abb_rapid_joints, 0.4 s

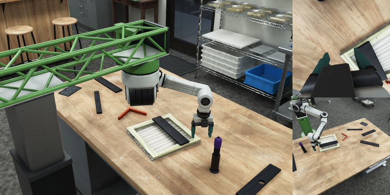R joints -56 75 107 98 -72 -76 78, 754 26 87, 0 0 -100, -82 57 1, 80. Torso joints 469. Base. Camera -320 -838 1077, 55 68 -49, 78 -63 -1
MoveAbsJ [-56.0,75.0,107.1,98.2,-72.3,-76.1,78.4], vmax, fine, tool0;
g_MoveTo 80.0;
Set_torso [468.6];
Set_base [0.0,0.0,0.0];

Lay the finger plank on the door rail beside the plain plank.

MoveAbsJ [-40.6,74.0,104.5,91.7,-73.4,-76.7,84.8], vmax, fine, tool0;
Set_torso [466.3];
